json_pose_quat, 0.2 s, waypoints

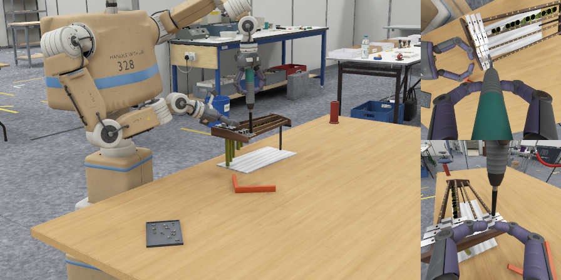R 402 149 181, 63 65 -41, 72 -69 0, 10, tips 0 -13 130, 0 13 131. L 441 181 281, 3 -1 -100, 57 82 1, 24, tips 0 21 130, 0 -19 130. Base. Camera 1088 -1554 640, -40 87 -27, 91 41 -3
{"right": {"position": [0.402, 0.149, 0.181], "rotation": [0.211, -0.774, -0.328, -0.498], "gripper": 0.010, "thumb": [0.000, -0.013, 0.130], "index": [0.000, 0.013, 0.131]}, "left": {"position": [0.441, 0.181, 0.281], "rotation": [0.016, 0.299, 0.954, -0.002], "gripper": 0.024, "thumb": [0.000, 0.021, 0.130], "index": [0.000, -0.019, 0.130]}, "base": [0.000, 0.000, 0.000]}

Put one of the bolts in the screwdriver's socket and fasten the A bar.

{"right": {"position": [0.402, 0.150, 0.181]}, "left": {"position": [0.441, 0.181, 0.279], "gripper": 0.009, "thumb": [0.000, 0.008, 0.122], "index": [0.000, 0.002, 0.119]}}
